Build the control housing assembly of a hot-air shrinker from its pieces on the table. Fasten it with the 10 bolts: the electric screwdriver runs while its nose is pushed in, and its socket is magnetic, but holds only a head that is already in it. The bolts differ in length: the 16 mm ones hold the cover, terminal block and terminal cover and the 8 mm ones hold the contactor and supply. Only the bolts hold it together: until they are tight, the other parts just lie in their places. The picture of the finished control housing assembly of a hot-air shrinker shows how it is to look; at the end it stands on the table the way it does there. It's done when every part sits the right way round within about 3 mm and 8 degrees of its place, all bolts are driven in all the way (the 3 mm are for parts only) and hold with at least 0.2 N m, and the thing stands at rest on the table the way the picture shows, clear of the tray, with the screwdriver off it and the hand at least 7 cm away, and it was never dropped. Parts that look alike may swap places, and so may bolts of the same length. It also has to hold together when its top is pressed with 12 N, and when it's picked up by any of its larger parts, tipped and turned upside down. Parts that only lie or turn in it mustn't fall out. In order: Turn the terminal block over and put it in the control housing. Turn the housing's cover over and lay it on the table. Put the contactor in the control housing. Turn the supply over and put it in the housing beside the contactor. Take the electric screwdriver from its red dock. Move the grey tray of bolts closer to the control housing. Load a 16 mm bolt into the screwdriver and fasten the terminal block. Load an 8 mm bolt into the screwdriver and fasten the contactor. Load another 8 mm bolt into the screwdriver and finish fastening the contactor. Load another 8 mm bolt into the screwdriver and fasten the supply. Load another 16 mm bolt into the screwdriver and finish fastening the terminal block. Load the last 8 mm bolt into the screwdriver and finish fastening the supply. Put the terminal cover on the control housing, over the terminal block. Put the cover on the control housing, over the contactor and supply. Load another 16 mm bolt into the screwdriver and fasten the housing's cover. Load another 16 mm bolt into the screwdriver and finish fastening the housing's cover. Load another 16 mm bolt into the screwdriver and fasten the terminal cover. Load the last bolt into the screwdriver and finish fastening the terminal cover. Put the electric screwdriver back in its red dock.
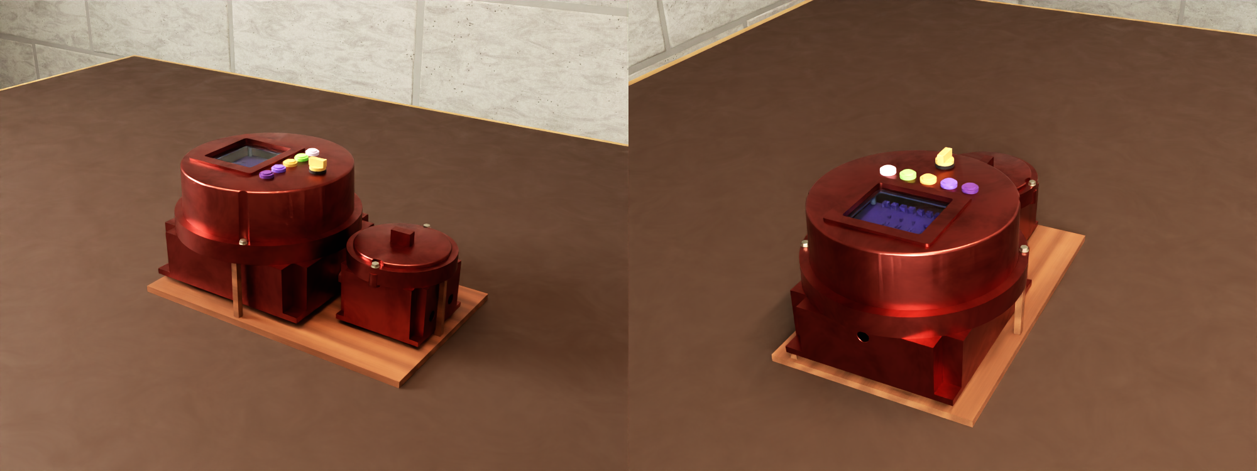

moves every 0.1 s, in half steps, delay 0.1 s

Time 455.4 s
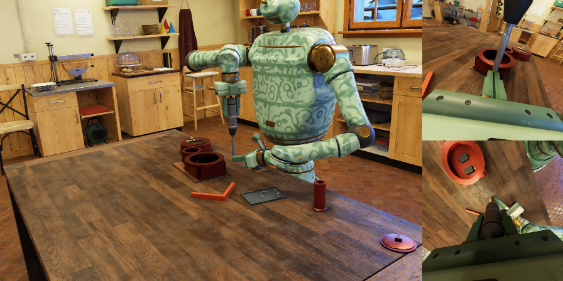C517 R514589603500600500597500523036e481541668 L514632603427522565567499574002e624605569

hold
hold
R502496501 L503500500
R502486501 L512500491498502499500
R498476506 L519502485496506499500
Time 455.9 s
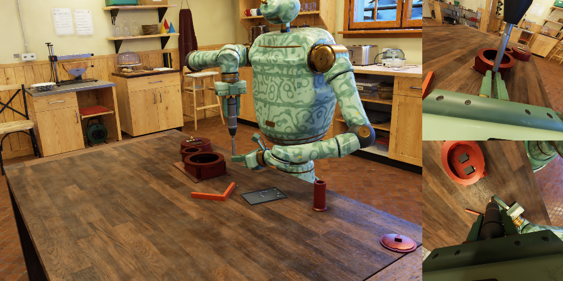C517 R514589603500600500597500523036e481540668 L514632603428522565567499574008e625604568

R479476521 L523506483486522495500
R456484542 L527510485475542486500
R436498557 L524512488467554480500
R426510564e460520572 L524512485463560479500
R426516567 L525512481459564481500
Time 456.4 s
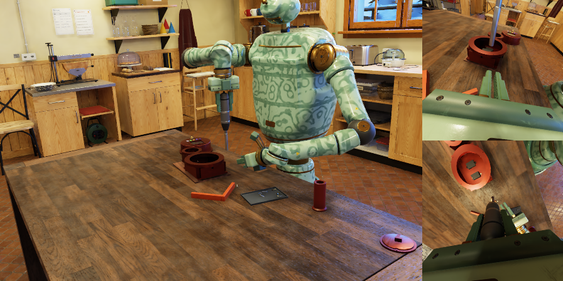C517 R504586613500600500597500523036e473540681 L520634599454542578587504549008e614596556

R428518568 L526512479457566484500
R427516570 L524512478456564492500
R426518574501502498500 L523514477454564498500
R427520572e486528580 L519514475455564503500e437478497
R431524563503500500500 L517512475455564506500
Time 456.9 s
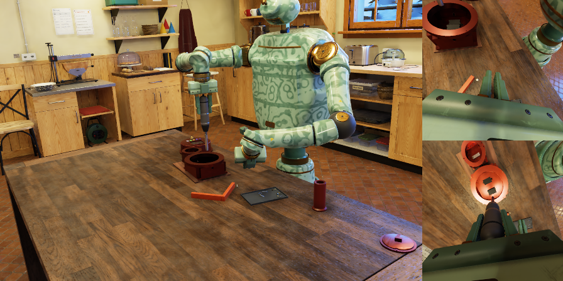C517 R484591631501600500598499522036e467547704 L526638593503575567599505491008e595587550

R450538545 L515512474456564512500
R472554527 L512512471459564517500
R490562510 L510512470463564522500
R499558502 L509512472465564526500
R503540500 L508512473468562528500e518514503
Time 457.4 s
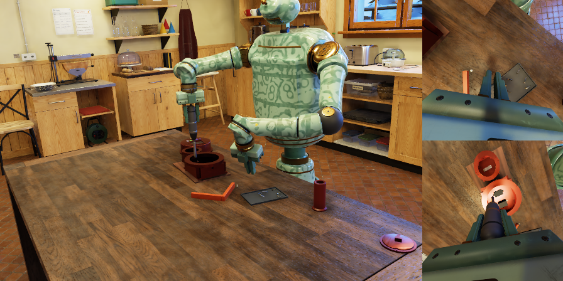C517 R474605640501600501598499522036e468557711 L529642585517595527576505435008e590585550

R504524501 L507514475473564529500
R504514501 L505514476479570524500
R503510500 L505514476485576519500
L508514476493580512500
L511516479497578508500
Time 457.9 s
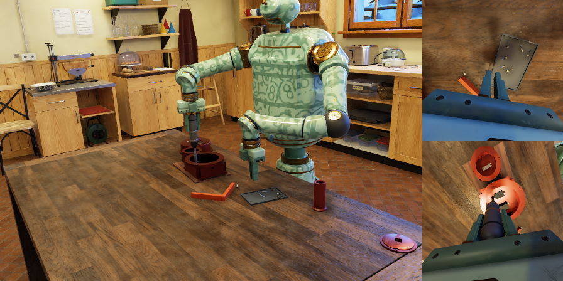C517 R474611640501600501598499522036e468561711 L531646579502600502519501402008e598588550

L511518483498564503500
L507518490500546500500
L504520495500526500500
L503520500500512500500
L502514501
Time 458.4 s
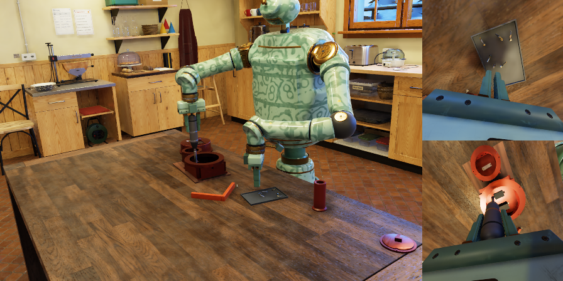C517 R474611640501600501598499522036e468560711 L533651575501600500475501403008e600590551

hold
hold
hold
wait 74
L496496505
L490490513
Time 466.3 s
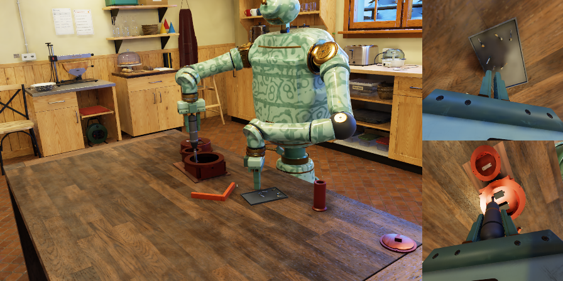C517 R474611640501600501598499522036e468560711 L532652576501600501474501403008e600590551

L481486525500500503500
L472484537502502504505
L468484538502504507500
L470488535504506511500e487514517
L474494533505508514497
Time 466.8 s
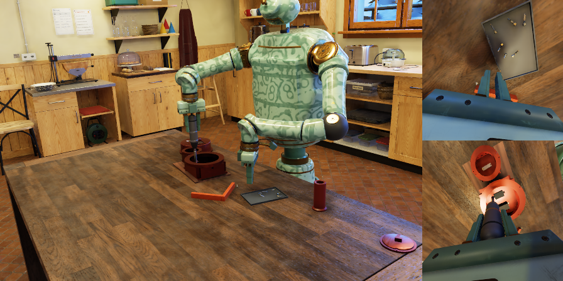C517 R474611640501600501598499522036e468560711 L525648584496600503471501404013e594592554

L475498529503508515500
L474500531507508518500
L474500531507510520500
L478502526505510519500
L483502519505508516500
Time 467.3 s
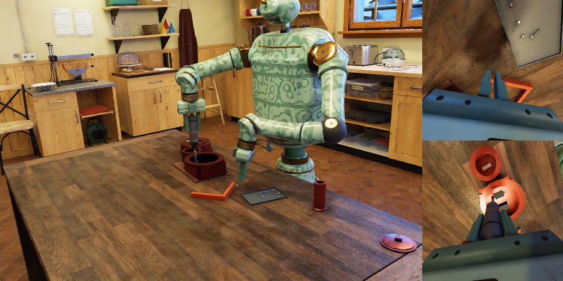C517 R474611640501600501598499522036e468560711 L518649592480598509463501407009e595596557

L489500511503506510500
hold
hold
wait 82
L500504503502498501500
L499512504
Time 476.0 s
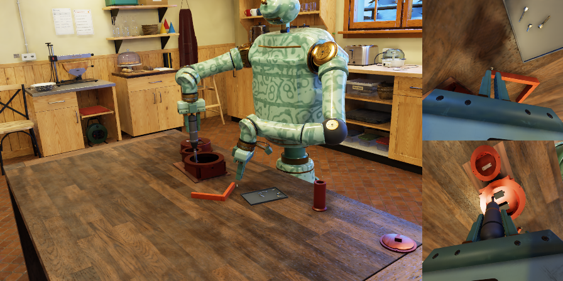C517 R474611640501600501598499522036e468560711 L517649593477597510461500408009e596597558

L499516504
L499518504500498500500
L500518503
L500518500
L500514500
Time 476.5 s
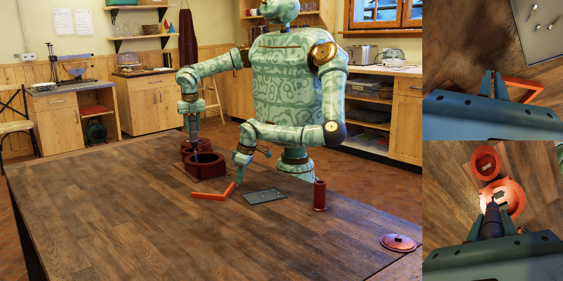C517 R474611640501600501598499522036e468560711 L517654594476597511462501407009e596598560

L502510501
L502508501
L500506500
L500504500
L500504500
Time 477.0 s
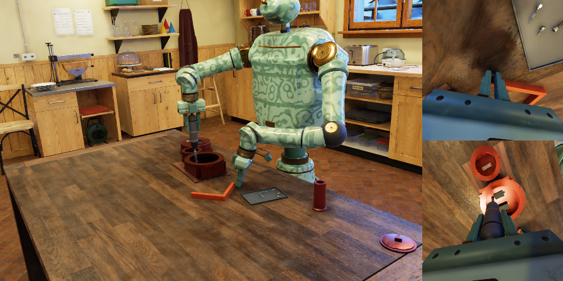C517 R474611640501600501598499522036e468560711 L516657594476597511462501407009e596599561

hold
hold
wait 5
L502500501500500500491
hold
hold
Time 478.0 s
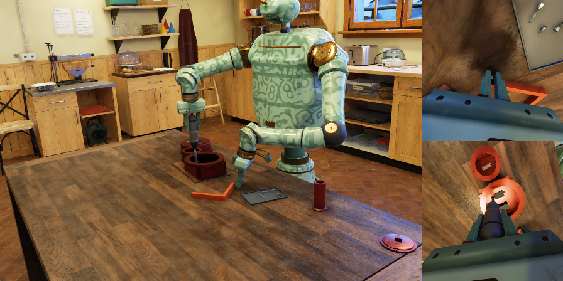C517 R474611640501600501598499522036e468560711 L516657594476597511462501407001e596599561

hold
hold
L501494498
L501488498
L500480500
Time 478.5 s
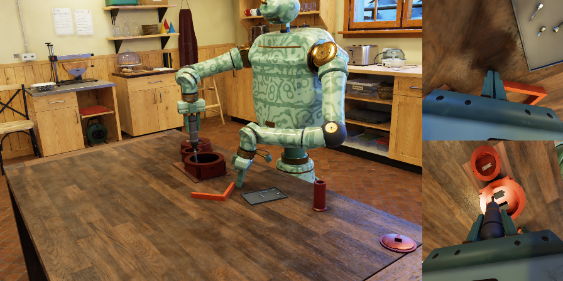C517 R474611640501600501598499522036e468560711 L517656594476597511462501407002e597599560

L500472500
L500472500
L502476501
L502484501
hold
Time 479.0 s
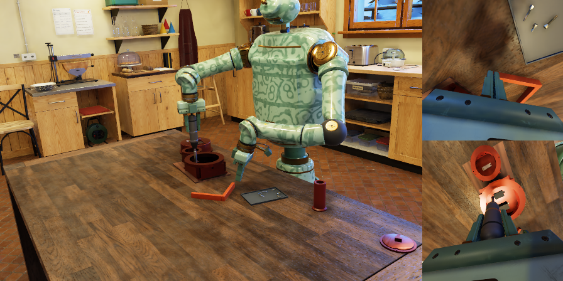C517 R474611640501600501598499522036e468560711 L517650594476597511462501407002e596597559

hold
hold
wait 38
L504498495498500496500
L507496488494500488500
L510494477490500477500
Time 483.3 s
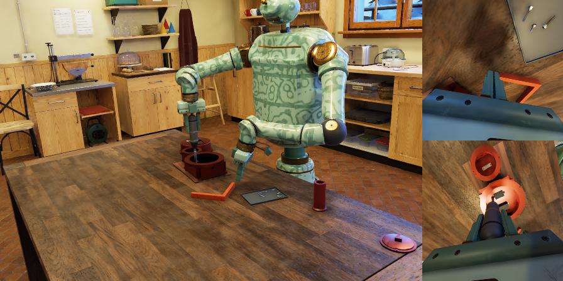C517 R474611640501600501598499522036e468560711 L517650593478597510462501407002e594596558

L514492468489500469500
L517490465487500465500
L518490463485500463500
L518492463485500463500
L518494463485500463500
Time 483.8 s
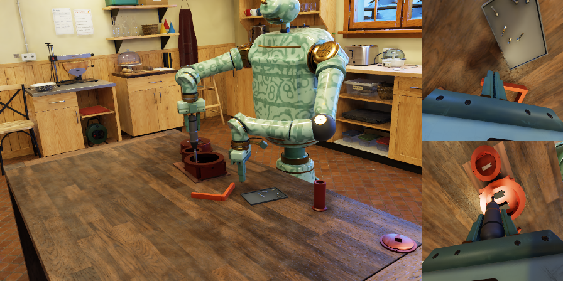C517 R474611640501600501598499522036e468560711 L520648585504600499462501407002e585591557

L517496465484500465500
L517498465484500465500
L517502465485500463500
L517504465485500463500
L517506465484500465500
